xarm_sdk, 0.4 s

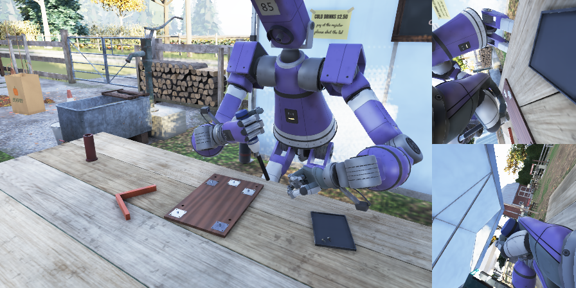R 479 100 296, -55 73 41, 82 57 8, 0, tips 35 64 102, 20 38 68, 6 37 68, -9 33 62. L 472 166 75, 41 -74 -53, 89 44 8, 0, tips 18 -40 105, 19 -54 107, 7 -44 63, -10 -42 57. Base. Camera 1186 430 498, -77 -54 -35, -58 82 0
right.set_servo_cartesian([478.7, 99.9, 295.8, 11.0, -65.1, -65.2])
right.set_gripper_position(0)
right.move_thumb(34.8, 64.3, 102.2)
right.move_index(19.8, 37.7, 68.1)
right.move_middle(5.7, 36.6, 67.7)
right.move_ring(-9.0, 33.3, 61.9)
left.set_servo_cartesian([472.3, 166.5, 75.1, 171.1, 57.8, 108.7])
left.set_gripper_position(0)
left.move_thumb(17.5, -40.5, 104.9)
left.move_index(19.0, -53.6, 106.9)
left.move_middle(6.8, -44.5, 63.5)
left.move_ring(-10.1, -42.2, 57.1)
base.move(0.0, 0.0, 0.0)

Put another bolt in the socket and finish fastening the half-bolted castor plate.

right.set_servo_cartesian([475.6, 125.6, 289.7, 11.0, -65.1, -65.2])
right.move_thumb(32.8, 68.3, 100.2)
right.move_index(20.3, 44.6, 57.1)
right.move_middle(5.7, 43.6, 58.7)
right.move_ring(-10.2, 44.2, 53.8)
left.set_servo_cartesian([480.4, 153.3, 76.2, 168.7, 61.7, 102.5])
left.move_thumb(17.6, -42.6, 103.8)
left.move_index(19.0, -51.2, 105.6)
left.move_middle(6.8, -44.5, 63.4)
left.move_ring(-10.1, -41.8, 57.0)
